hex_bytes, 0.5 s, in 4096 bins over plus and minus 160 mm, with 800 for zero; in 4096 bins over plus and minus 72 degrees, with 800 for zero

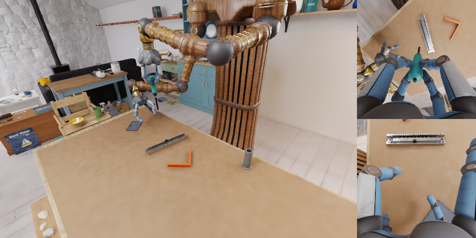R -284 621 1177, 39 76 -52, -87 49 7, 106, tips 0 -66 179, 146 0 157, 0 60 179, -146 0 158. L -172 295 1004, -3 100 9, 82 7 -56, 29, tips 0 23 177, 23 -4 178, -3 -26 179, -25 2 176. Base. Camera 737, -4 49 87, 100 7 0

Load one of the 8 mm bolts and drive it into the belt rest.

74FA5068669C6FB82FB0D8009067A780080080080071F78380080080074761659E800800800EDB80080080080080080080080080080C7F57FA800800800
